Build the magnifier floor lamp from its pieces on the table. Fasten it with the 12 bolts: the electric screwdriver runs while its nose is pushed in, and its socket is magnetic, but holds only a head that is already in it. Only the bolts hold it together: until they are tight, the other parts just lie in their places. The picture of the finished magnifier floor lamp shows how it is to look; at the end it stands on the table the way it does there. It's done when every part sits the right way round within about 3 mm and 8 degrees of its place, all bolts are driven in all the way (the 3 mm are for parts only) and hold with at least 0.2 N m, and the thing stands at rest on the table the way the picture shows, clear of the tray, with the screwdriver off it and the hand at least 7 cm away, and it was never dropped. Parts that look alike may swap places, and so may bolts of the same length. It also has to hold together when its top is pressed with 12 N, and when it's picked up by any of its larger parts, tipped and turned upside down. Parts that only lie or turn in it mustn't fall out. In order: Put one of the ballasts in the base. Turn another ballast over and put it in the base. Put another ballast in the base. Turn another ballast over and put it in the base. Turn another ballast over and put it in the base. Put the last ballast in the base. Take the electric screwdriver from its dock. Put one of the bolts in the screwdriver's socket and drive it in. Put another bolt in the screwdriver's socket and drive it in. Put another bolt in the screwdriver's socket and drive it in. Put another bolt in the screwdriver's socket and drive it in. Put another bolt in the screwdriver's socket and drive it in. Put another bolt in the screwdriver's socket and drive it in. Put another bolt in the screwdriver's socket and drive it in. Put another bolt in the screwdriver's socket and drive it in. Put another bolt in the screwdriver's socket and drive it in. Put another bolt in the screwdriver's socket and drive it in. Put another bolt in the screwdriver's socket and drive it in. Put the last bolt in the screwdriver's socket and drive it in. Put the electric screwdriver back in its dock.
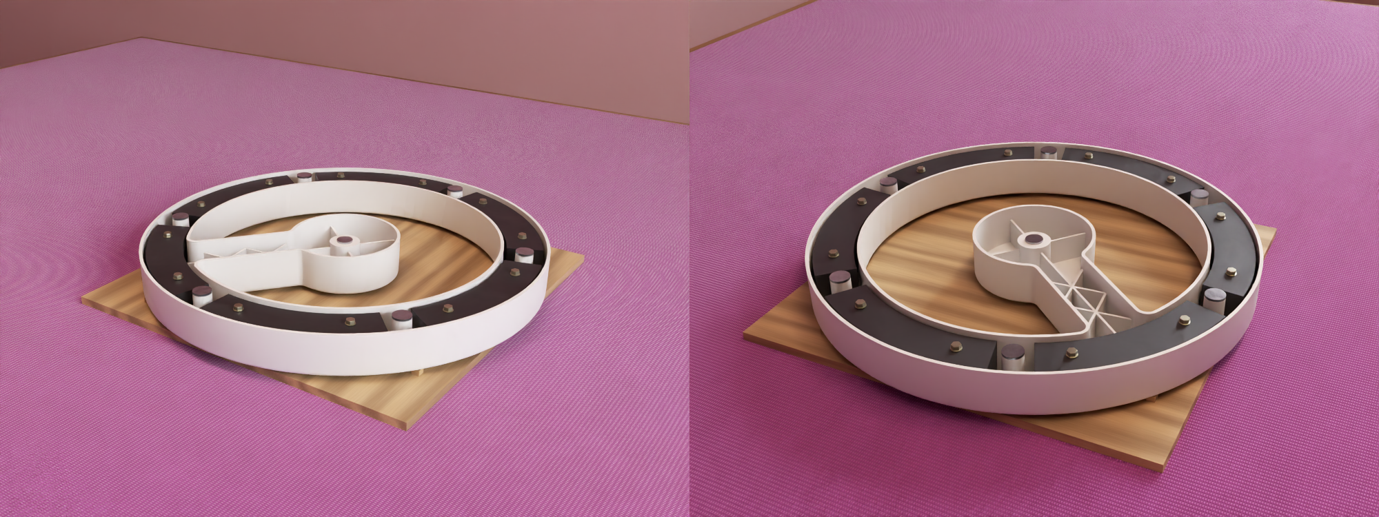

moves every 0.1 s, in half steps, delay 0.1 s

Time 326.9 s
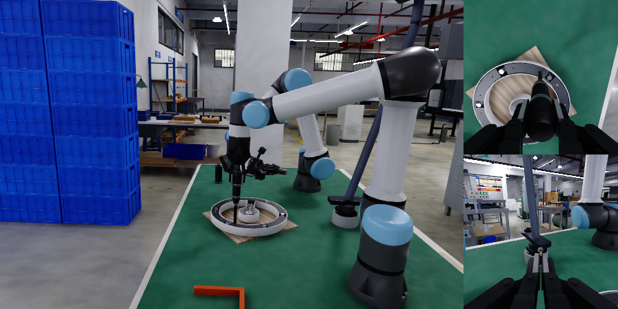C513 R559589566586500449449500414002 L506580505498600501400498502029

hold
hold
hold
hold
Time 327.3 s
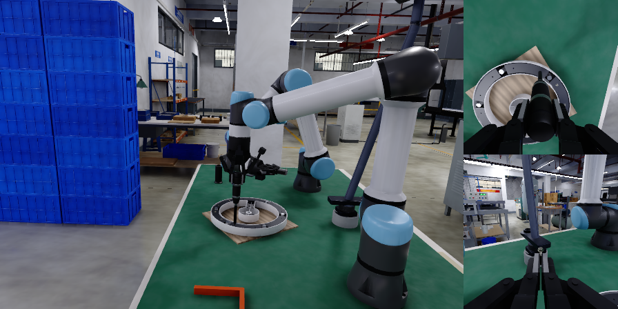C513 R559589566586500448448500414002 L506580505498600501400498502029

hold
hold
L502510500
L500512500
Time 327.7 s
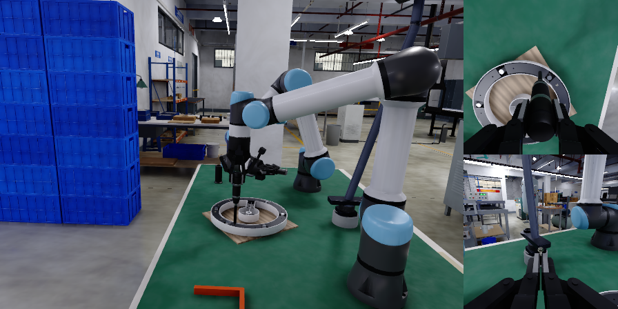C513 R559589566586500448448500414002 L506580505498600501400498502029

hold
hold
hold
L502514500
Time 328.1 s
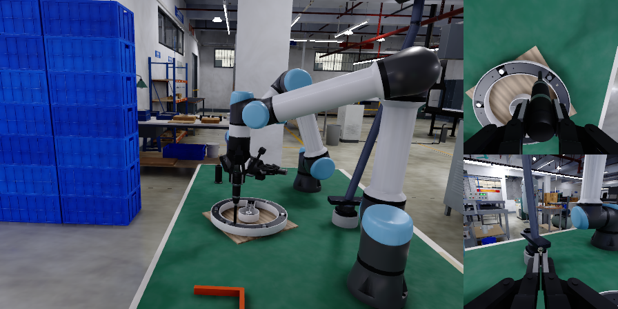C513 R559589566586500448448500414002 L506580505498600501400498502029

hold
hold
L500516498
hold
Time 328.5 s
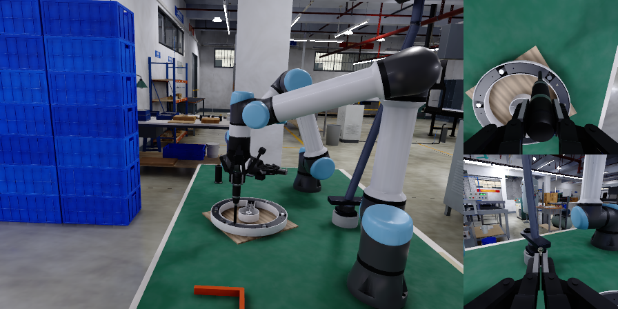C513 R559589566586500448448500414002 L506580505498600501400498502029

hold
hold
hold
L502518500
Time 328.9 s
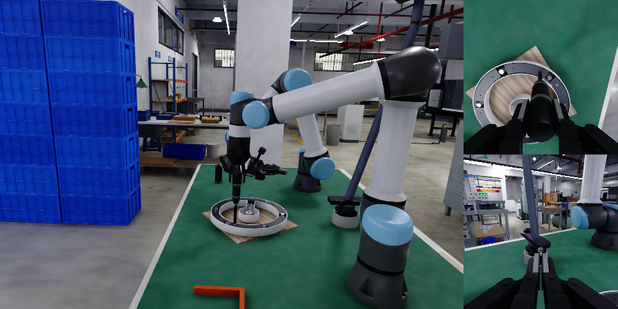C513 R559589566586500448448500414002 L506580505498600501400498502029

hold
hold
L500520500
hold
